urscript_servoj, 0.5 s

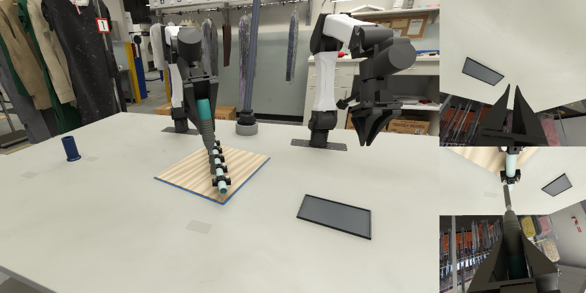R joints 37 19 82 26 86 1, 472 28 185, 59 54 -60, -64 77 6, 31. L joints -22 -14 116 53 88 -4, 313 402 127, 40 13 -91, -31 95 0, 12. Camera 971 268 381, -84 -35 -41, -37 93 -4
servoj([0.6467, 0.3325, 1.4297, 0.4553, 1.4950, 0.0166]) # right
rq_move(150) # right
servoj([-0.3912, -0.2381, 2.0258, 0.9191, 1.5412, -0.0675]) # left
rq_move(214) # left

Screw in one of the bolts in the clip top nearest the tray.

servoj([0.6391, 0.3470, 1.3850, 0.5040, 1.4950, 0.0121]) # right
rq_move(184) # right
rq_move(212) # left
